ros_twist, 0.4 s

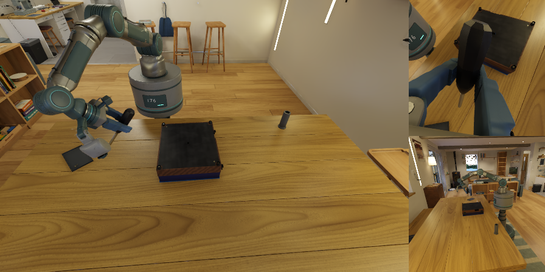R 637 -27 994, -40 53 -75, 91 29 -28, 31. Base. Camera 1224 226 1467, -74 7 -67, 7 100 2

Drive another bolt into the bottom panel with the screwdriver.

twist: {linear: {x: 0.091, y: 0.146, z: 0.058}, angular: {x: 0.51, y: -0.14, z: -0.38}}
gripper: {position: 0.000}
cmd_vel: {linear: {x: 0.000, y: 0.000}, angular: {z: 0.000}}
